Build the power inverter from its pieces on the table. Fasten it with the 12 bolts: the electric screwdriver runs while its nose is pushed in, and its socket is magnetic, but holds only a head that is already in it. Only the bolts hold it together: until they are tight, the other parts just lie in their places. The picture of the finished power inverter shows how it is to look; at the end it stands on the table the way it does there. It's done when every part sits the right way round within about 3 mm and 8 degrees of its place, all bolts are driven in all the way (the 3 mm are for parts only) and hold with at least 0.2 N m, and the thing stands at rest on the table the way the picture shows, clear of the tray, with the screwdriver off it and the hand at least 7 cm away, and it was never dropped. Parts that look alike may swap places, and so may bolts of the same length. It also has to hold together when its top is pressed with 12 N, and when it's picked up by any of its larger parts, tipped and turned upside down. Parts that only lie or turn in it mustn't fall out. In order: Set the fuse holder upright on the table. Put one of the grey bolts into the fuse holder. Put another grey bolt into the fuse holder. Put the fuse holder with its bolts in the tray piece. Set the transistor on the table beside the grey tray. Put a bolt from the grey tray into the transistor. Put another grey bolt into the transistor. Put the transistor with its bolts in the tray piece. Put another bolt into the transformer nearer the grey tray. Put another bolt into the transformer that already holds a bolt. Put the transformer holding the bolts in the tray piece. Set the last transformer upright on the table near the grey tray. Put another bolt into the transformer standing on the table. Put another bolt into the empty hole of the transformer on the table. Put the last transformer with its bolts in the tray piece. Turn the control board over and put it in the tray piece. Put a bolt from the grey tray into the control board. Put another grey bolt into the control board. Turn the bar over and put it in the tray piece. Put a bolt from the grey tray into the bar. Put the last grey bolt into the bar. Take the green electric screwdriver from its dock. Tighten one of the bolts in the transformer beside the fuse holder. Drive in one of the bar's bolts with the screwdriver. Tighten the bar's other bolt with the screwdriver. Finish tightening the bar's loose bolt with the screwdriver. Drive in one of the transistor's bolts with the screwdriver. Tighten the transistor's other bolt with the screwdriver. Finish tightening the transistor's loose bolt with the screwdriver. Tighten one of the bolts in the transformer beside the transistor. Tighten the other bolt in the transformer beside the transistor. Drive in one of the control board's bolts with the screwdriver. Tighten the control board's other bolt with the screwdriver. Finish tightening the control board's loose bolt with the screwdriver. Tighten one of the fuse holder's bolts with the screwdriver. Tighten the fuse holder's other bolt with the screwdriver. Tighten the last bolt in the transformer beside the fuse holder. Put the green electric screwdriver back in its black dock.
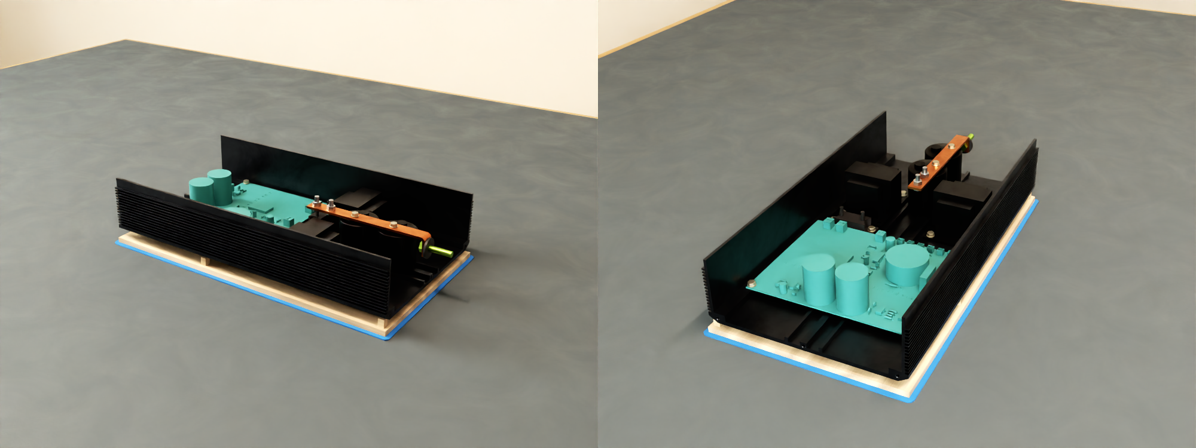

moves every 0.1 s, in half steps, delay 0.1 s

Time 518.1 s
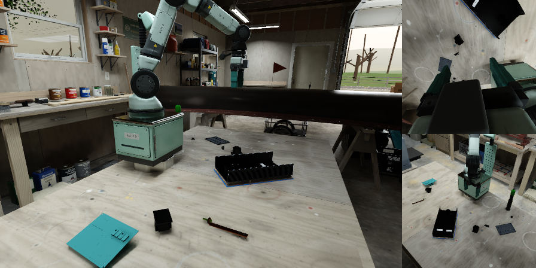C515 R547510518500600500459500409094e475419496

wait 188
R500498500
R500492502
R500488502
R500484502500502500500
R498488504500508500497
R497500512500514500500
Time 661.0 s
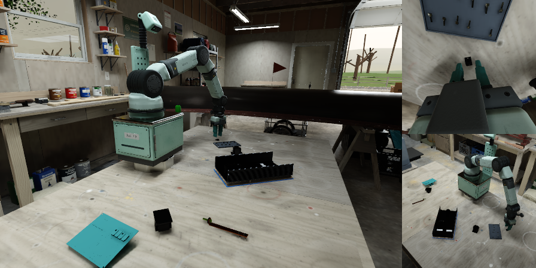C515 R531592596497600506420501440031e498472554

R506486459534506520492
R513490450541508526500
R513492448545508529497
R514492444545508529500
R512492444543508529500
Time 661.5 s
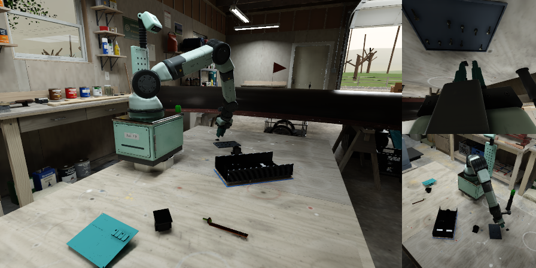C515 R534589582476586544415503448017e527473512

R513498448541508528500
R511504457535506524500
R511510469526504519500
R508512481517502512503
R503512490509502507500
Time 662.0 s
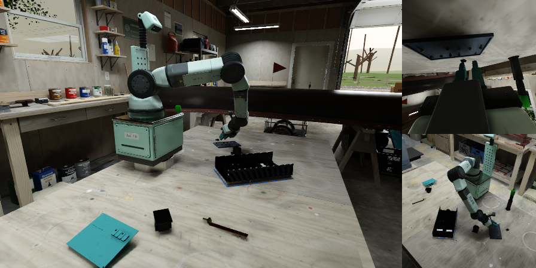C515 R537590572464565567412501452017e535491483

R502512496
R500508500500500502495
hold
hold
hold
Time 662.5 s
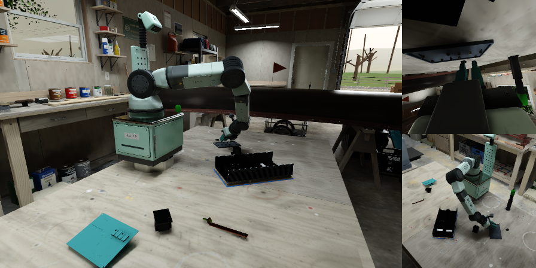C515 R537592571463563568412500453015e536493483

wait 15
R500500500500500500503
R498504498
R496506498500502500497
R494512499500504500500
R494516499500504500493
R496518496
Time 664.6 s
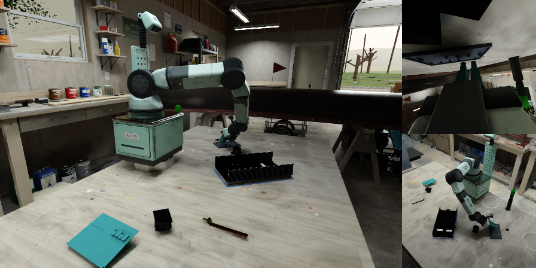C515 R536594571464563569411500454011e536495482

R498516496500502500500
R498512498
R500506500
hold
hold
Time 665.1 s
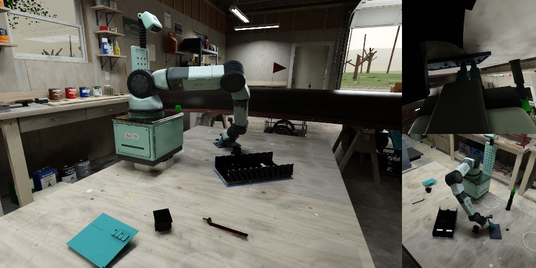C515 R536597571465563569411500455011e536498481

hold
hold
hold
R498502500
R498502502
R500502502
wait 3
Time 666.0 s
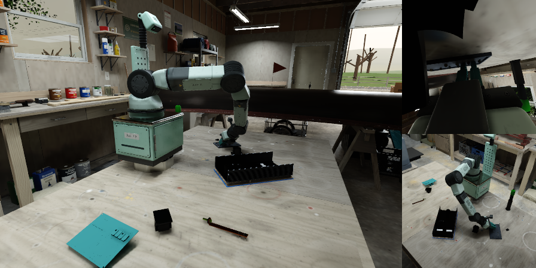C515 R535597571465563569411500455011e536498481

hold
R500500500500500500489
hold
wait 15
R500494500
R498488502
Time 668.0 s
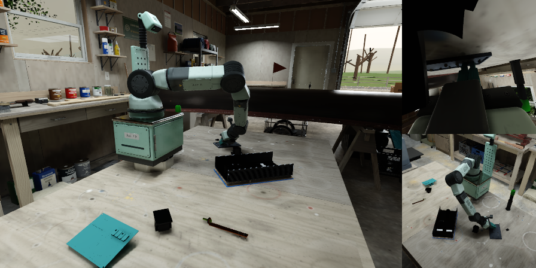C515 R535597571465563569411500455006e536498481

R498484504494500501500
R499482506488498501500
R495480511478494500500
R492482515468490501500
R490490519458488503500
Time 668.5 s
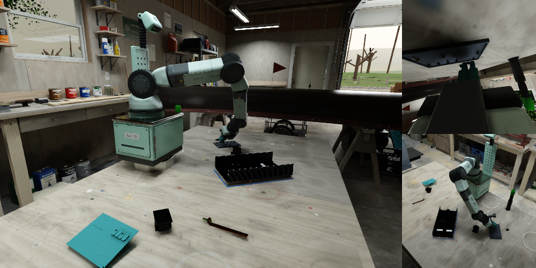C515 R534592573462573557412491453006e534485495

R488498523452488503500
R487500528448488502500
R487498528446486500500e444486635
R487496530447488494500
R488496534448488487500
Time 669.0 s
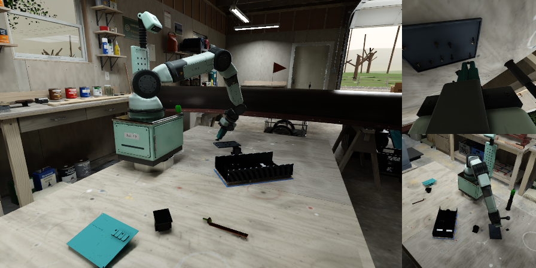C515 R531591580458590513418468453006e520478531

R488494540452490481500
R489494543457490472500
R491494547464490464500
R495496549473492459500
R497496549483492456500
